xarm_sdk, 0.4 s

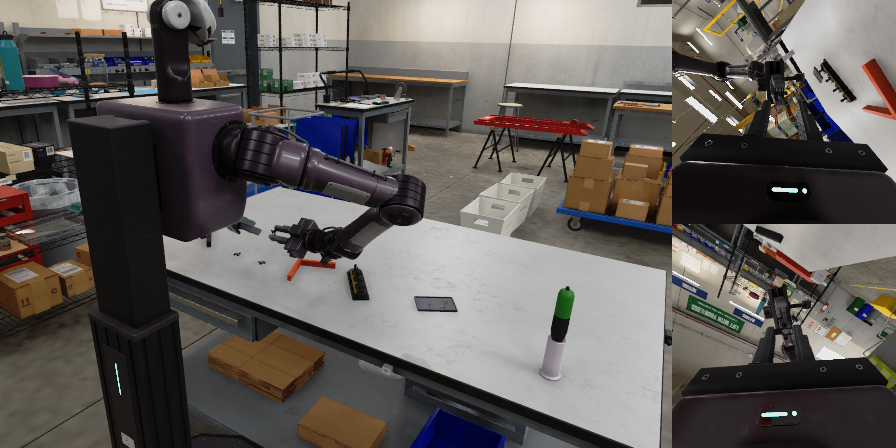R 386 12 180, 0 100 -7, -81 -4 -58, 24. L 386 100 179, 1 -99 -12, 65 10 -76, 36. Base. Camera -655 -864 719, 79 51 -35, 55 -84 2
right.set_servo_cartesian([386.5, 12.3, 180.4, -97.2, 54.3, -6.1])
right.set_gripper_position(185)
left.set_servo_cartesian([385.5, 100.2, 179.2, -98.9, 40.0, 174.8])
left.set_gripper_position(275)
base.move(0.0, 0.0, 0.0)

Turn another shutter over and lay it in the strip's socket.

right.set_servo_cartesian([418.3, -41.1, 160.1, -154.5, 70.7, -64.7])
right.set_gripper_position(92)
left.set_servo_cartesian([415.9, 119.0, 146.8, -123.2, 21.5, 167.3])
base.move(0.0, -0.2, 0.0)
